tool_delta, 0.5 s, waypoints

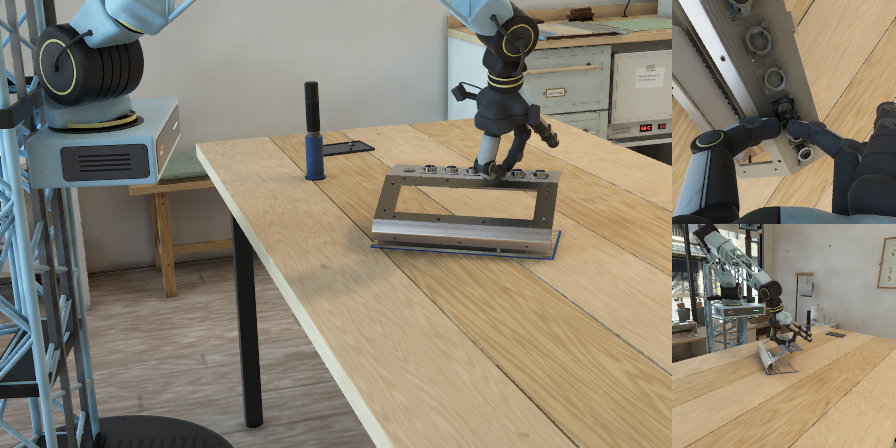R 286 462 1719, 6 94 33, 65 -29 71, 5, tips 0 -15 158, 30 120 161, 0 13 160, -30 120 161. Camera 579, -1 31 95, 100 3 0

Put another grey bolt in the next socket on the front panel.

R503502491500500500503t500498500i500503497m500502500r500503497
